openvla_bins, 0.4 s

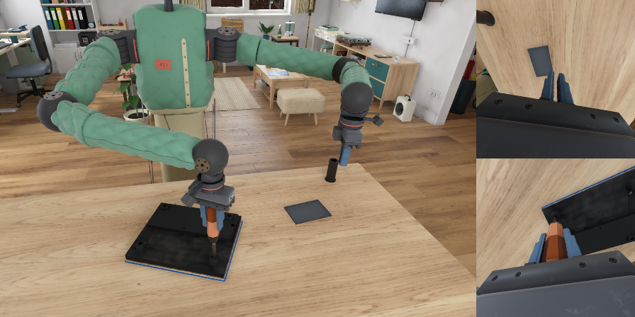R -69 175 829, -1 86 51, -93 -19 31, 31. L 331 7 963, -1 86 51, -7 51 -86, 8. Base. Camera 758, 1 -86 -51

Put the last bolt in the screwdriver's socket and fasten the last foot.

128 129 129 128 128 128 1 128 128 128 128 128 128 21 128 128 128
